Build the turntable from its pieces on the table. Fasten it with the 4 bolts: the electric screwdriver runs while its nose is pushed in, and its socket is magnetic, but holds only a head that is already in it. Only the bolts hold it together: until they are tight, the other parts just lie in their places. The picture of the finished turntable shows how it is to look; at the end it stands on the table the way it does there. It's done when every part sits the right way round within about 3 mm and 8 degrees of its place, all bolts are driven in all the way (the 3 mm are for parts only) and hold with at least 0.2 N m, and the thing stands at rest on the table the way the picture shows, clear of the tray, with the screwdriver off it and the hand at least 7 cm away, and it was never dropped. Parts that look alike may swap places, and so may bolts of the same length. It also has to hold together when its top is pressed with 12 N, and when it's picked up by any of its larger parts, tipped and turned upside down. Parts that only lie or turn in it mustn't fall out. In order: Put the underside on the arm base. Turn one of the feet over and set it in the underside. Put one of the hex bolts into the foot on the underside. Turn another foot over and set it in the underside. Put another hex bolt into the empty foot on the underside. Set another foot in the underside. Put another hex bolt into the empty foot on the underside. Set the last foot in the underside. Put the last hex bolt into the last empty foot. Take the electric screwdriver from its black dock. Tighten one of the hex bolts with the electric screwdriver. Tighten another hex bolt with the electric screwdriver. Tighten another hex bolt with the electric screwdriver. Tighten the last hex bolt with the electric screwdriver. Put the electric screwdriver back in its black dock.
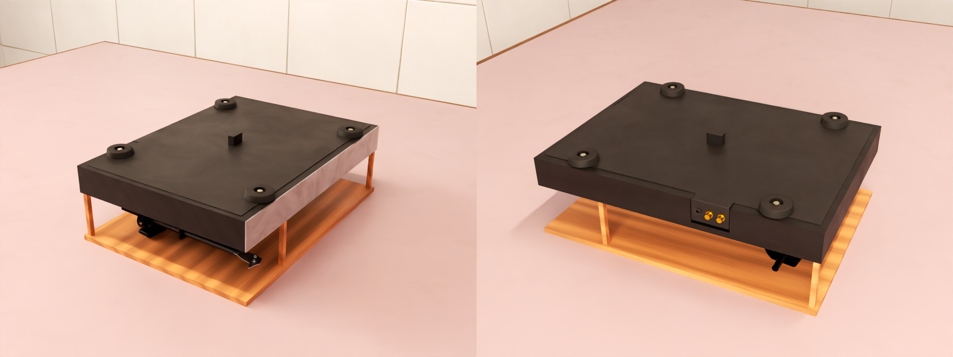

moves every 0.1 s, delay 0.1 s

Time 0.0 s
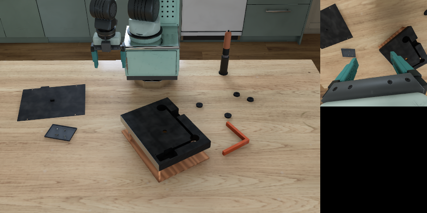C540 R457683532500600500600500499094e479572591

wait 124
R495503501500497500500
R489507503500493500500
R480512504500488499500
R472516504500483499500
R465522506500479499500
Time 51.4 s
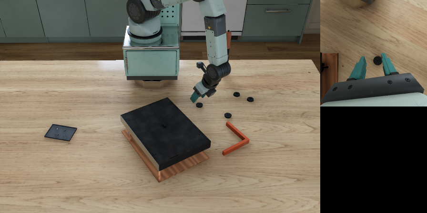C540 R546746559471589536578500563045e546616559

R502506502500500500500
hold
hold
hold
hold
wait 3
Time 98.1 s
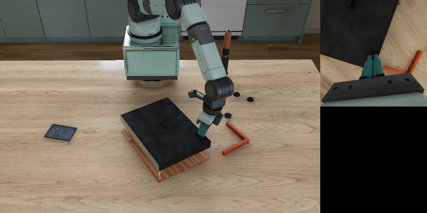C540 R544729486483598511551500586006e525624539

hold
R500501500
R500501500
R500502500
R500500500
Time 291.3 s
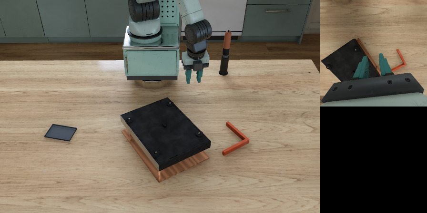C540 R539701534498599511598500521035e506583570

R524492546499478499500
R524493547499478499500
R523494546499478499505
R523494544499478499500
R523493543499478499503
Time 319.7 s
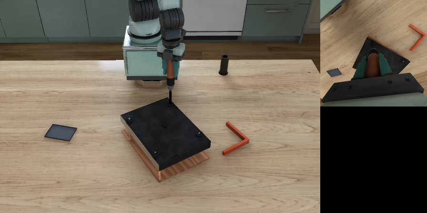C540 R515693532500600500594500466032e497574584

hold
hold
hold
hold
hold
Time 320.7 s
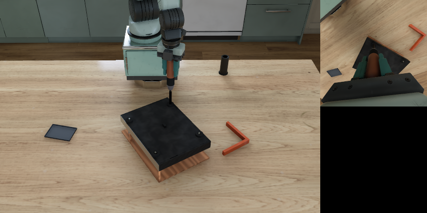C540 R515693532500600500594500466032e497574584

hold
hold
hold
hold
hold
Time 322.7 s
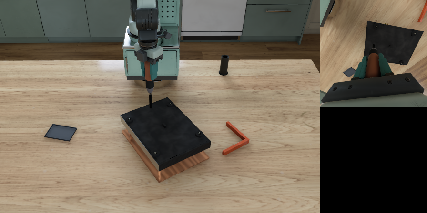C540 R492687518501600500575500433032e492575580

R463500478499517500500
R468500482499515500500
R478499488500511500500
R485499491500507501500
R491499494500504501500
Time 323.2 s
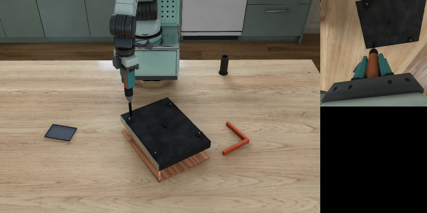C540 R475687508500600500552500415032e488579572

hold
hold
hold
hold
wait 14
R502500501
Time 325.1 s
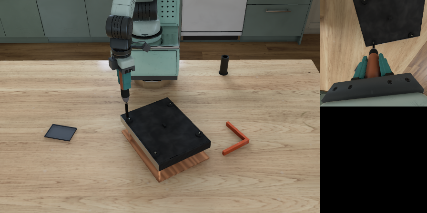C540 R472687507500600500549500413032e487580570

R504500503
R505501503
R503503502500500499500
hold
hold
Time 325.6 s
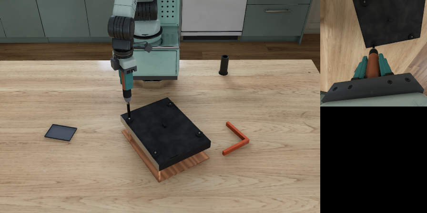C540 R474689508500600500549500413032e488580571

R501499500
hold
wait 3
R500501500500500501500
hold
R501501500
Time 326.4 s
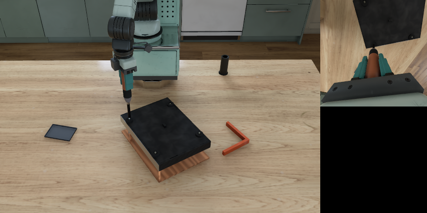C540 R474689508500600500549500413032e488580570

R500501500
R500501500
R500501500
R500501500
hold
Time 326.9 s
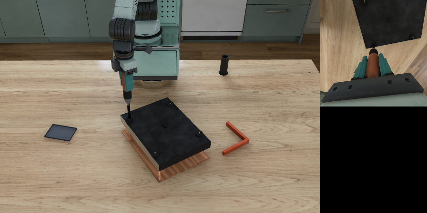C540 R474690508500600500549500413032e488580570

R500499500
hold
hold
hold
hold
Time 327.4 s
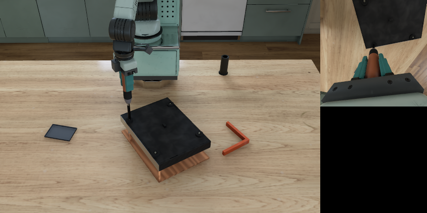C540 R474690508499600500549500413032e488580570

hold
hold
R500499500500491500500
R499500501500479500500
R499501501500472499500
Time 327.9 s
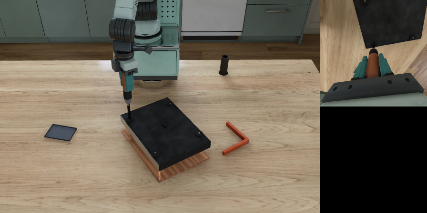C540 R474690508499600500553500415032e488580570

R500501501500470499500
R500500500500469500500
R499500500500470500500
R499500500500470500500
R499500500500470500500
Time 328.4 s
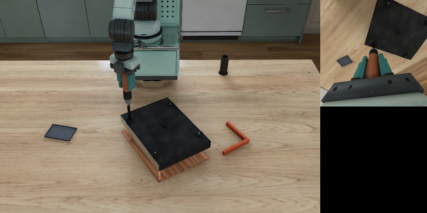C540 R474691508500600500589500455032e484580570

R499500499500470500500
R500499500500470500500
R500499500500479500500
R500499500500491500500
hold
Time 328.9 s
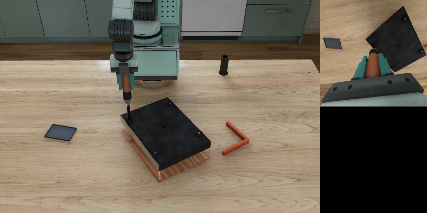C540 R474691508500600500600500505032e481580571

hold
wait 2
R501500500
R501502500
R500503501
R500504501
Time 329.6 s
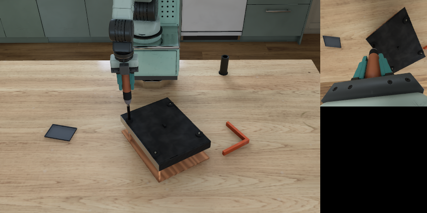C540 R474691508500600500600500506032e481580570

R499503501
hold
R499503500
hold
hold
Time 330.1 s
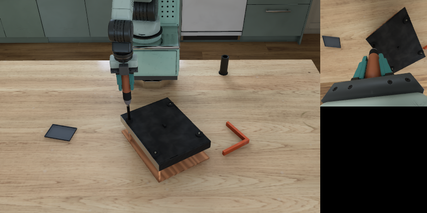C540 R474692508500600500600500506032e481580570

R500502499
R500503499
R501503499
R501503500
hold
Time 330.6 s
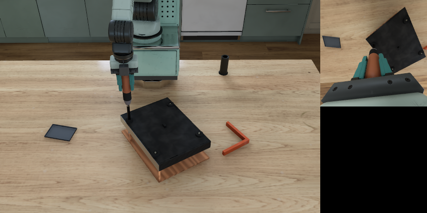C540 R474692508500600500600500506032e481581570

R501503501
R501503501
R501503502
R500503502
R499503501
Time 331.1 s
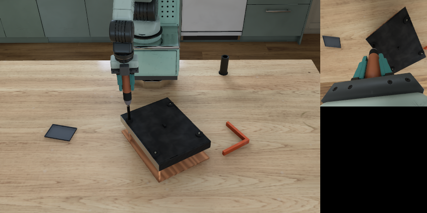C540 R474692508499600499600501506032e481581570

hold
R499503500
R499503500
hold
R500503499
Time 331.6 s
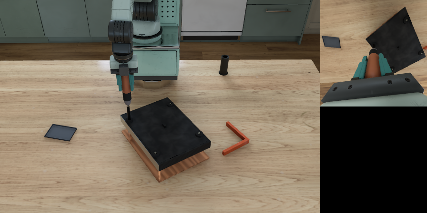C540 R474692508500600500600500506032e481581570

hold
R501503499
hold
R502503500
R501503501
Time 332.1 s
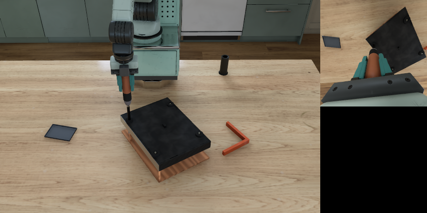C540 R474692508500600501600500506032e481581569

R500503501
hold
hold
R500503500
hold
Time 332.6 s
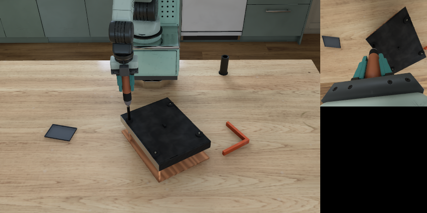C540 R474693508500600500600500506032e481581569

R500503501
hold
R500503500
R500503500
hold
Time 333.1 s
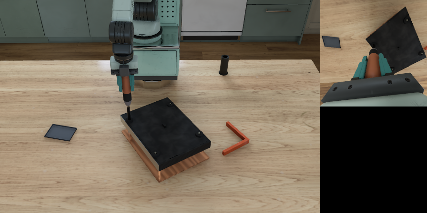C540 R474693508500600500600500506032e481581569

R500503501500500500500
hold
hold
R500504500
hold
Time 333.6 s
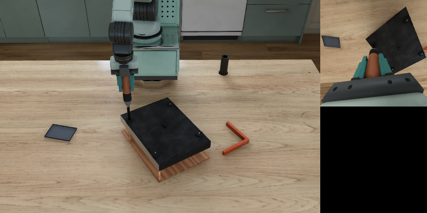C540 R474693508500600500600500507032e481581569

R500503501
hold
hold
hold
hold
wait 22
